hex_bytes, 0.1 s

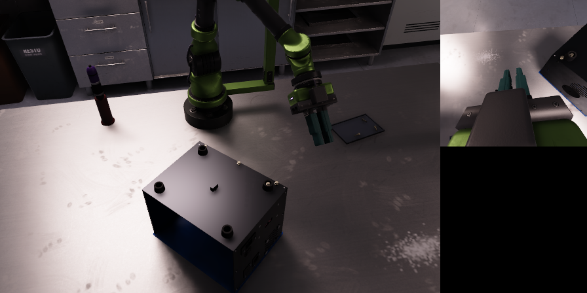R 213 589 636, 23 66 -72, -95 -1 -31, 14. Camera 1587, -3 69 72, 100 4 0

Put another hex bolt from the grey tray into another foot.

78C7007F48CF76472EDA6
